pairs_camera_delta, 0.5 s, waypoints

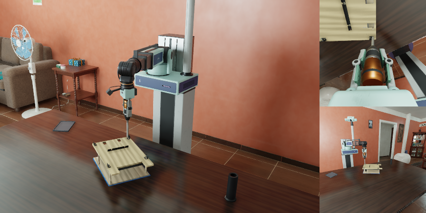R -165 31 1543, -3 94 34, -45 -32 83, 34. Base. Camera 792, 3 -94 -35

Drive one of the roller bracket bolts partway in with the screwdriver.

position x=+0 y=+4 z=+1 rotation rx=+0.1 ry=+0.0 rz=-0.1 grip=-34
